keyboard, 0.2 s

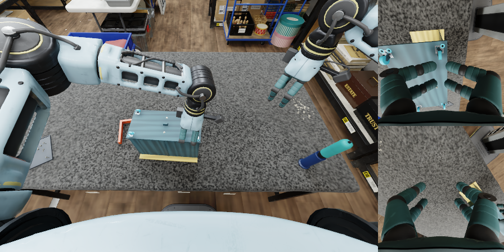R 289 343 329, 0 100 0, -71 0 -71, 56, tips 18 -36 131, 19 36 131, -19 36 131, -19 -36 131. L -3 470 257, -13 99 -6, -14 -8 -99, 13, tips 19 15 109, 19 -14 109, -19 -14 109, -19 14 109. Base. Head 0 58. Camera 1442, 0 85 53, 100 0 0

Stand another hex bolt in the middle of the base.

L> r12
